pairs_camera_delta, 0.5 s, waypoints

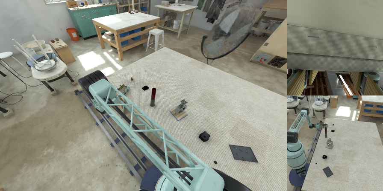R -207 -95 1125, 54 -65 54, -84 -40 35, 62. Base. Head 12 50. Camera 820, 0 -64 -77

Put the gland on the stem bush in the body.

position x=-2 y=+1 z=-6 rotation rx=+0.6 ry=-0.3 rz=+0.1 grip=-1 | base forward=+0 left=+0 turn_left=+0.0
